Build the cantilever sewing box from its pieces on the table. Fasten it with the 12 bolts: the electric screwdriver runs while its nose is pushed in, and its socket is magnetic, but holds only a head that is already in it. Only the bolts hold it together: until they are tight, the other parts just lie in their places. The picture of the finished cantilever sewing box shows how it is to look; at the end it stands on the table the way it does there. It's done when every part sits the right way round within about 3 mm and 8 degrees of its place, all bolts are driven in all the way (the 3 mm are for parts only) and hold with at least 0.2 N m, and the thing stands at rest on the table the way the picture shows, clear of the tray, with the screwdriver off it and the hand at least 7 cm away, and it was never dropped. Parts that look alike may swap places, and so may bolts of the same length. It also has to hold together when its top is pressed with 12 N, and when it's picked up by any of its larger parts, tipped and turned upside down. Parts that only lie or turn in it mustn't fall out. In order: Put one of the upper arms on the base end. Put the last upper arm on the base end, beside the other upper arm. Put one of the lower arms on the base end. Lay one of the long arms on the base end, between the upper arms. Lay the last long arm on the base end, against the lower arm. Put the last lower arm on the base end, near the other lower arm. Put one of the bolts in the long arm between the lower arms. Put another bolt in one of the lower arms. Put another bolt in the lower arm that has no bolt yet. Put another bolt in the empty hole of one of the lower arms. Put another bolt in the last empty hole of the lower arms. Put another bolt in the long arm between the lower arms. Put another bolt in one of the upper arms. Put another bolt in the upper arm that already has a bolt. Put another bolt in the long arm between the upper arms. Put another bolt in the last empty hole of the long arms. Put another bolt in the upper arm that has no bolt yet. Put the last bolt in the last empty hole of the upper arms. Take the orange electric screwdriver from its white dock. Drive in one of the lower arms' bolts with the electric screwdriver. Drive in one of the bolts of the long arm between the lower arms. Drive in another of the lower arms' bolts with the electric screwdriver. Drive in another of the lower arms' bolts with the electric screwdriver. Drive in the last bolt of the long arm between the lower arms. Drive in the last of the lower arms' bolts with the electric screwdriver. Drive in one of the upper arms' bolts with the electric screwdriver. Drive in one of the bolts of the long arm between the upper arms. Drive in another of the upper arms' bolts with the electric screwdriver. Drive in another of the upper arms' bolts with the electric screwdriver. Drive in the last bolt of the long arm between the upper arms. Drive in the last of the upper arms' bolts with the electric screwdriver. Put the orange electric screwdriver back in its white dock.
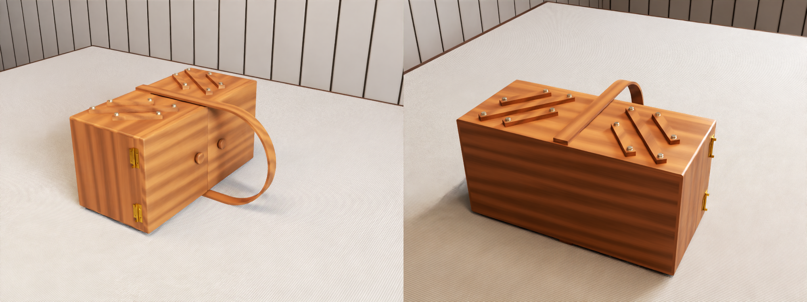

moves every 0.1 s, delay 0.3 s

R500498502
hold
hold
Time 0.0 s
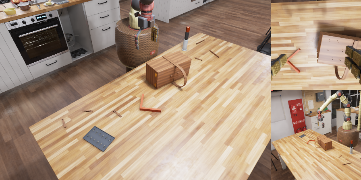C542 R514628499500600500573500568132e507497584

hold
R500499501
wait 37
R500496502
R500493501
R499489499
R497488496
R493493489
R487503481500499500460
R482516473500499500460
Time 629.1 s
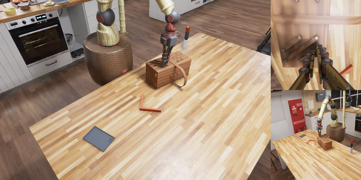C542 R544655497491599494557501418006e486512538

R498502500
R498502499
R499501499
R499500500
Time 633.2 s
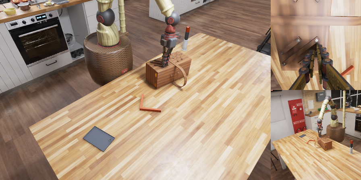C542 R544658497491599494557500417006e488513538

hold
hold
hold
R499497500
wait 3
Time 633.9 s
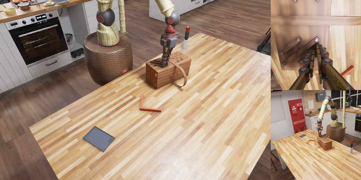C542 R544658497491599494556500417006e488513538

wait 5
R499498500
R500498500
R500499500
R499500500
R498500501
R498500501
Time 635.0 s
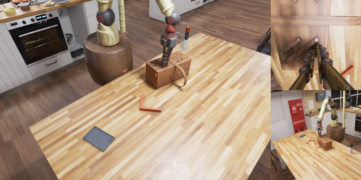C542 R544658497491599494556500417006e488513538

R498500501
R498501500
R498501500
R498501500
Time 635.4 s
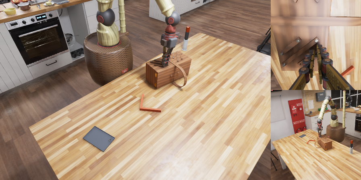C542 R545658497491599494556500417006e488514538

R498500500
R498500500
R499501500
R499501500
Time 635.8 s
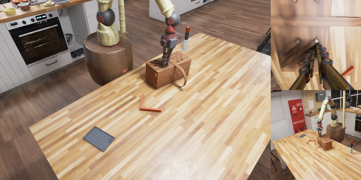C542 R545659497491599494557500417006e489514538

R499501500
R499500500
hold
R498500500
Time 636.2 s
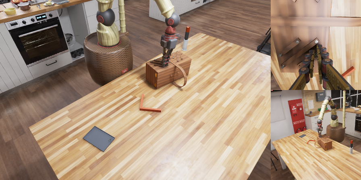C542 R545660497491599494556500417006e489514537

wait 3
R498500500500500500514
R498500500500500500507
hold
hold
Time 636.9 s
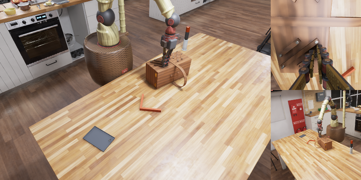C542 R545660497491599494557500417006e489514537

hold
hold
hold
hold
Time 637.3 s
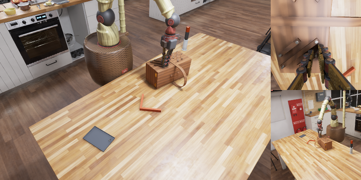C542 R545660497491599494556500417013e489515537

hold
hold
hold
hold
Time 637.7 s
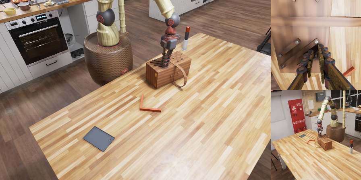C542 R545660497491599494557500418013e489515537

hold
hold
hold
hold
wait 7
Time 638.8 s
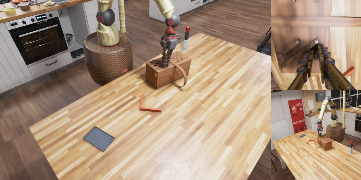C542 R545660497491599494557500418013e489514537

hold
R499496500
R499492500
R498486497
R494482492501499500500
R487483483501498499500
R480486474501498499504
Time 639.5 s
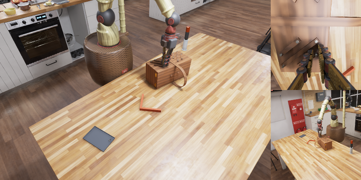C542 R545659497491599494557500417013e489514537

R473493464501498499500
R469499458501497499500
R467507455501496499500
R466511455500496499504
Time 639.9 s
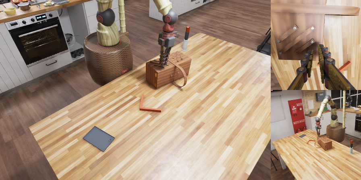C542 R539653489492600495558501419013e484512537

R465514454500497500500
R463515453500497500497
R462516453500496499500
R462517454500496499500
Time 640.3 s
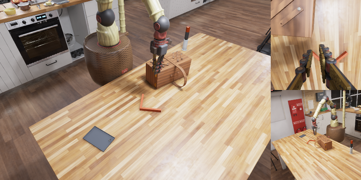C542 R526657471494600497562501422017e480513528

R464517455499496499500
R466517456499497500500
R468515456499497500500
R469514456500496500500
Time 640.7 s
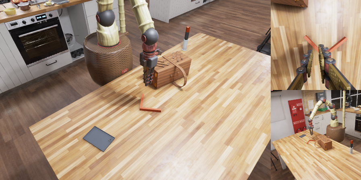C542 R512663452496600499566502425014e477518516

R468514456500496500500
R466514456500496500500
R466515454499497499500
R467516453499497499500
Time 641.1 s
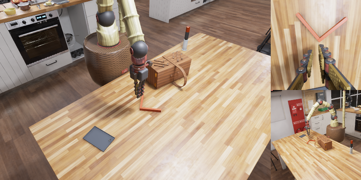C542 R498671432497600500570502429014e472526499

R469515454499496500500
R470513455499496500500
R469512455499496500500
R468513456499497500500
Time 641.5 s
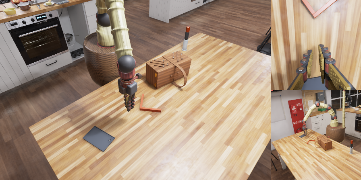C542 R486677415498600500573501432014e467533489

R468514456499497500500
R469516457499497500500
R472517461499497500500
R477518468499497500500
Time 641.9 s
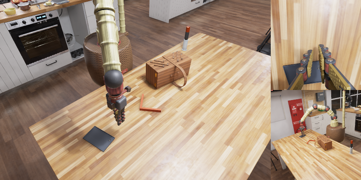C542 R473683397499600501577501436014e461544477

R484518479
R490516488
R497512496
R500507500
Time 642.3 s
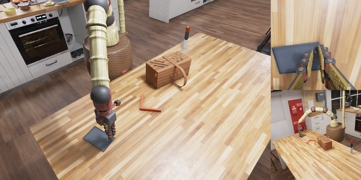C542 R462691380500600501579501439014e454561465

R501502502
hold
hold
R500498501
